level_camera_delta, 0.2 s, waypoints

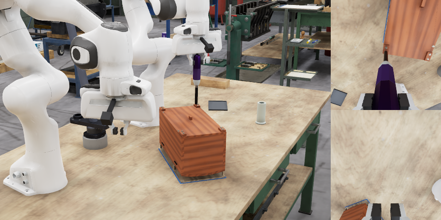R -129 457 1205, 0 100 0, -98 0 20, 11. L 119 404 1805, 0 100 -2, -91 -1 -41, 29. Camera 757, 0 32 95, 100 1 0

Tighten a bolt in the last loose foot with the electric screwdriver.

R500500500499498500500 L500503500500499500489
